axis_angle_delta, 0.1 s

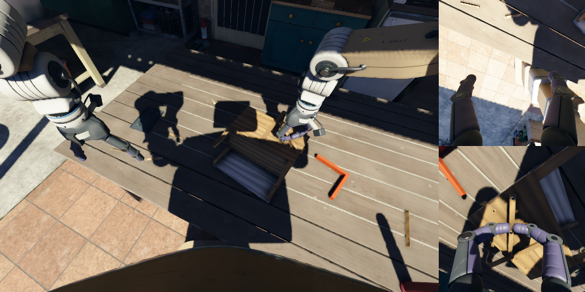R 466 -239 158, 0 0 -100, -28 96 0, 3, tips 0 -11 130, 0 9 131. L 338 282 253, 1 0 -100, 0 -100 0, 126, tips 0 75 146, 0 -74 147. Base. Head 0 55. Camera 91 1 657, 57 0 -82, 0 -100 0

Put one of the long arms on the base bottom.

right position: 0.3 -0.2 -0.4; rotation: 0.10 -0.81 0.58 0.1; gripper: 0.0; thumb: 0.0 0.2 -0.2; index: 0.0 -0.4 -0.2
left position: 0.0 0.0 0.0; rotation: 0.71 -0.48 0.51 0.1
